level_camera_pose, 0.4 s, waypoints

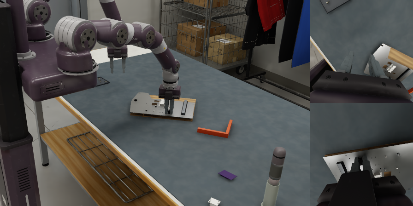R 85 817 1541, 1 100 0, -99 1 16, 13. L -166 694 1726, 0 100 -1, 100 0 10, 46. Base. Camera 845, 1 45 89, 100 -2 0
R521704635501600500401501516013 L459673682500600499600500510046 B500500500

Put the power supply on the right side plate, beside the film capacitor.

R521699635501600500401501516027 L458673682500600499600500509046
